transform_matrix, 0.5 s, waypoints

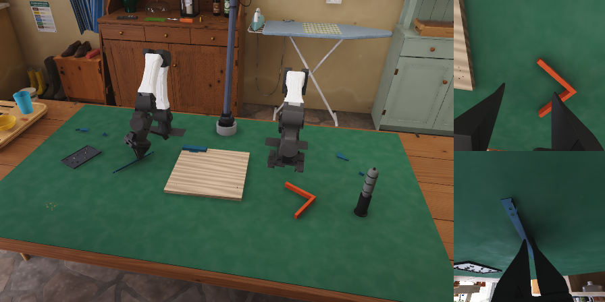R 309 -330 15, 38 -32 -87, 54 84 -8, 9. L 394 296 113, 2 -3 -100, 3 100 -3, 75. Camera 1441 267 916, -80 -15 -58, -18 98 0
right matrix: -0.751 0.544 0.376 0.309 0.443 0.836 -0.325 -0.330 -0.491 -0.078 -0.868 0.015; gripper: 0.009
left matrix: -0.999 0.031 0.021 0.394 0.030 0.999 -0.031 0.296 -0.022 -0.030 -0.999 0.113; gripper: 0.075

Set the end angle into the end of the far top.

right matrix: -0.748 0.543 0.381 0.310 0.442 0.836 -0.325 -0.330 -0.496 -0.074 -0.865 0.015; gripper: 0.000
